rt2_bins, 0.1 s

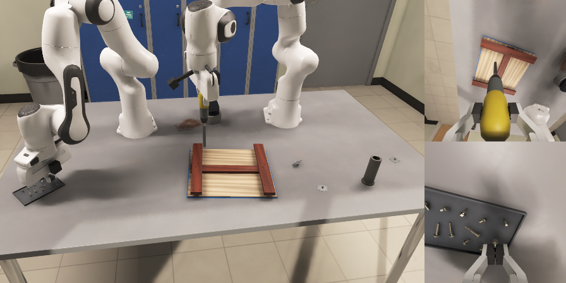R 402 -658 790, 0 0 -100, -82 57 0, 2. L 474 -108 1114, 0 4 -100, -98 -18 -1, 34. Camera 1417 -241 1576, -82 14 -55, 16 99 2

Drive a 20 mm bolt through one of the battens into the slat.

0 131 140 133 135 132 115 254 128 128 128 128 128 128 255
